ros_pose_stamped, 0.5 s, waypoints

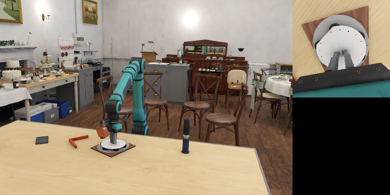R 611 -255 41, 0 0 -100, 77 64 0, 19. Base. Camera 2099 -322 671, -96 17 -23, 18 98 2
pose: {position: {x: 0.6106, y: -0.2555, z: 0.0409}, orientation: {x: 0.422, y: 0.906, z: 0.000, w: 0.000}}
gripper: {position: 0.0186}
base: {forward: 0.0000, left: 0.0000, turn_left: 0.000}

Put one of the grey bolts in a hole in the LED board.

pose: {position: {x: 0.6002, y: -0.2931, z: 0.0668}, orientation: {x: 0.454, y: 0.891, z: 0.000, w: 0.000}}
